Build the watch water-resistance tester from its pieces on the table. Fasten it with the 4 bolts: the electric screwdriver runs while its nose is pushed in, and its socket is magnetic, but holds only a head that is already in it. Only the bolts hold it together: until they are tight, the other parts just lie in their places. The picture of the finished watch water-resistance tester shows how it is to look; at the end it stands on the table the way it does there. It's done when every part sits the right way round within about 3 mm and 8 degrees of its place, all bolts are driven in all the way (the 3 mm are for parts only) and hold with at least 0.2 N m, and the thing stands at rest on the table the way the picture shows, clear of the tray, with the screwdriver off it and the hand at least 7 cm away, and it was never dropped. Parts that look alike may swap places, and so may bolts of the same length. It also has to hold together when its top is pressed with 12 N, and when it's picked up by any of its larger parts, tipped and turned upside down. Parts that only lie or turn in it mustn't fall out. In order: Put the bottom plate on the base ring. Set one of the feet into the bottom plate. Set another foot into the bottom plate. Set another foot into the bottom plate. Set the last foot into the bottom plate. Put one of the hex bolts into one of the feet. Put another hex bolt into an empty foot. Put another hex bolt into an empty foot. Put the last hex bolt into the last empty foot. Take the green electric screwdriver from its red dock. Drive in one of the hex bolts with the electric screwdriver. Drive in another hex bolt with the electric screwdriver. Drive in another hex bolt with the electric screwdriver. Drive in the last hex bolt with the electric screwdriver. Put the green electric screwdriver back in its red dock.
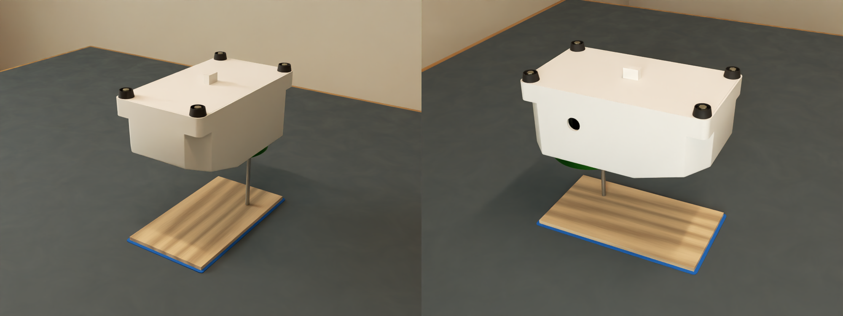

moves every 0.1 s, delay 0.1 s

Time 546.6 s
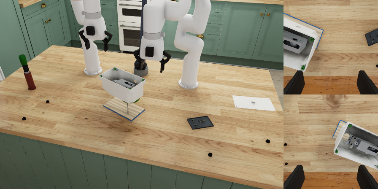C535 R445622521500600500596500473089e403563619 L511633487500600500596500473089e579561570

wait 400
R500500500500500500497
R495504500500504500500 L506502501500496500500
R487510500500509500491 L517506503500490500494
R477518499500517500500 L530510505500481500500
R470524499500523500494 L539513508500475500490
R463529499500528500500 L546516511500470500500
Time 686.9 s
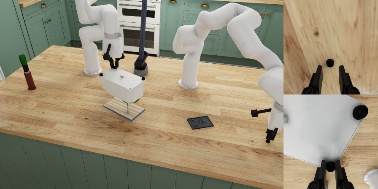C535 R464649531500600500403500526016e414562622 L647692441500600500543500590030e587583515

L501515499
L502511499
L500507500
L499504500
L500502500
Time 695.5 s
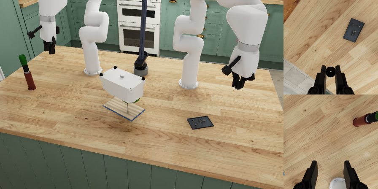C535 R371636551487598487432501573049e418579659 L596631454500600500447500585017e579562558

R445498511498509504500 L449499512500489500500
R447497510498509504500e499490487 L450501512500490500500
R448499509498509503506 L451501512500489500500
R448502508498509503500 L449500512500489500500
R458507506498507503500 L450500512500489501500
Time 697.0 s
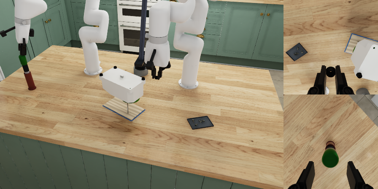C535 R332640558476596487450500587058e417570645 L514632474500600500406500535017e574561563

L455508511500476501500
L461510509500473500500
L468511507500471500500
R500501500 L474513506500470500500
L478515505500471500500
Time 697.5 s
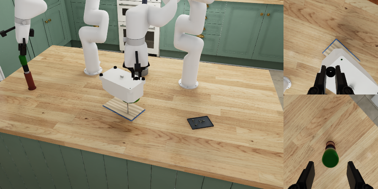C535 R332640558476596487450500587058e417570645 L493636479500600500401500487017e566562557

L481517505500477501500
L490518502499486501500
L497517501499494500500
L499509502500499500500
hold
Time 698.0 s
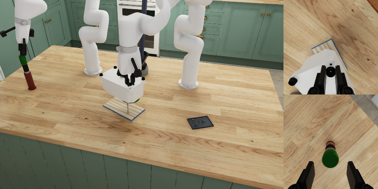C535 R332641558476596487450500587058e417570645 L486645481500600500409500458017e563563554

L501499499
hold
hold
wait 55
L500502500
L500504500
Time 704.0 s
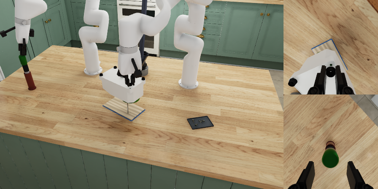C535 R332641558476596487450500587058e417570645 L486645481500600500409500459017e563563554

L500506500
L500505500
L500505500
L500505500
L500505500
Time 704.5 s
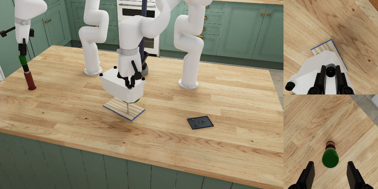C535 R332641558476596487450500587058e417570645 L486648481500600500409500459017e562564553

L500504500
L500504500
L500503500
L500502500
L500500500
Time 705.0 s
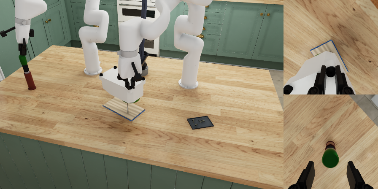C535 R332641558476596487450500587058e417570645 L486650481500600500409500459017e562564553

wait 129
L500500500500500500510
hold
hold
hold
L500497500
L500487500
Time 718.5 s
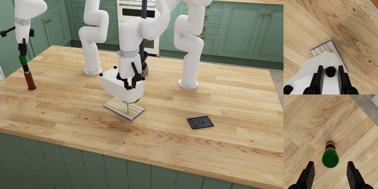C535 R332641558476596487450500587058e417570645 L486650481500600500409500459027e562564553

L501477500500499499500
L505473499501496498500
L513478498503491496492
L527488495506482493500
L537499494508475490486
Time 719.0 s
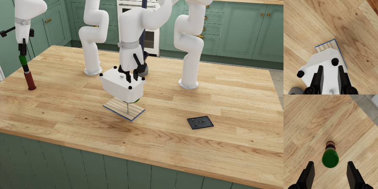C535 R332641558476596487450500587058e417570645 L490639481504600502414504450023e563563554

L542507492509472487500
L541510493507472486500
L541518493506473484500
L541525493505473483500
L540530494505474483500
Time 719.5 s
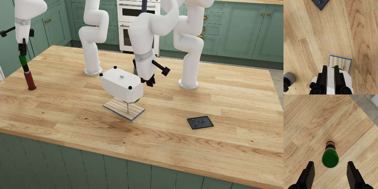C535 R332641558476596487450500587058e417570645 L512644477522595521454530417012e561565548

L541530493503474482500
L542532493502475480500
L541532494501476480500
L541531493500477479500
L542531493499477478500
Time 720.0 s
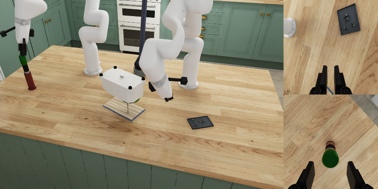C535 R332641558476596487450500587058e417570645 L535661473539583540510539409012e557570537

L540531494498479477500
L541531493497480476500
L540532494496481476500
L540532494496482476500
L536531494496485477500
